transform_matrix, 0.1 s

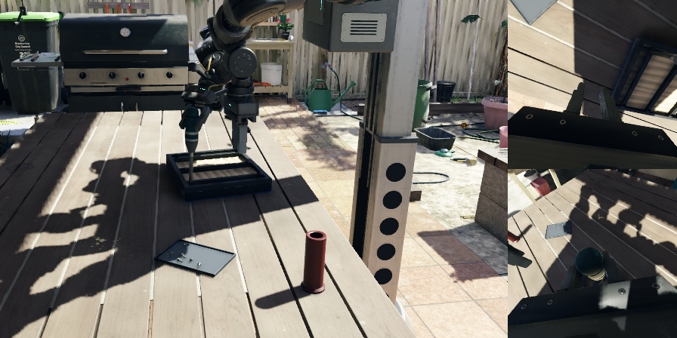R 490 154 204, 39 68 -62, 88 -48 2, 36. L 367 281 181, 0 0 -100, 25 -97 0, 28. Base. Camera 453 1438 543, -10 -93 -34, -99 10 2
right matrix: 0.284 0.876 0.390 0.490 0.551 -0.482 0.681 0.154 0.785 0.021 -0.620 0.204; gripper: 0.036
left matrix: 0.968 0.251 -0.004 0.367 0.251 -0.968 -0.001 0.281 -0.004 0.000 -1.000 0.181; gripper: 0.028
base: 0.000 0.000 0.000

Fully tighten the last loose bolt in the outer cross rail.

right matrix: 0.296 0.873 0.388 0.491 0.546 -0.488 0.681 0.154 0.784 0.011 -0.621 0.202; gripper: 0.000
left matrix: 0.968 0.250 -0.004 0.368 0.250 -0.968 0.000 0.281 -0.004 -0.001 -1.000 0.181
